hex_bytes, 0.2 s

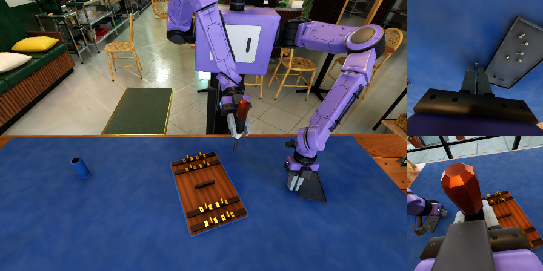R 130 405 464, 15 49 -86, -98 0 -17, 35. L 352 612 396, -1 98 -20, 100 1 -2, 10. Base. Camera 634, 1 68 74, 100 -2 0

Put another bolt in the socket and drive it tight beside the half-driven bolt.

800800800800800800B8F808801829800800800E4B800800800
